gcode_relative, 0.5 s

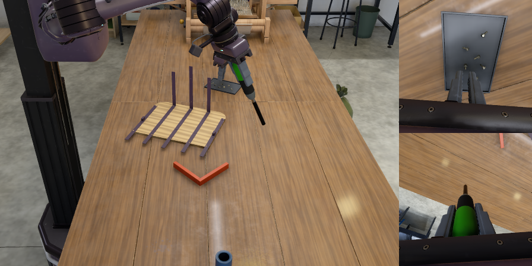R 589 -364 1138, 41 1 -91, -46 87 -20, 30. L 567 310 801, -9 5 -99, -47 -88 0, 9. Base. Camera 468 -1367 1655, 0 82 -57, 100 0 0

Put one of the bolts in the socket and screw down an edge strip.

T1 G91 G1 X-3.8 Y5.1 Z3.4 A-0.2 B-0.2 C0.0 S0.0
T2 G91 G1 X-3.0 Y3.6 Z0.5 A-0.2 B-0.2 C0.0 S8.8
M100 (base) -1.7 1.7 0.1
